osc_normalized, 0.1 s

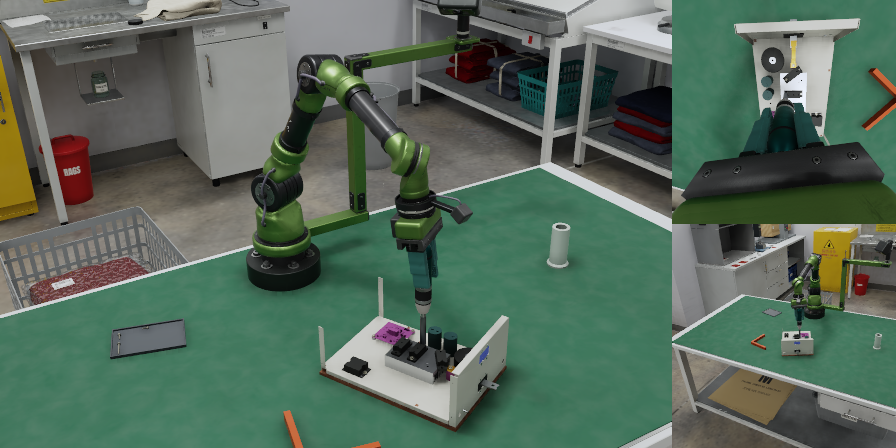R 460 80 203, 11 8 -99, 58 -81 0, 30. Camera 1417 -569 905, -79 40 -46, 47 88 -4

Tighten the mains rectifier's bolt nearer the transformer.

[0.000, 0.000, -0.004, 0.000, 0.000, 0.000, 1.00]
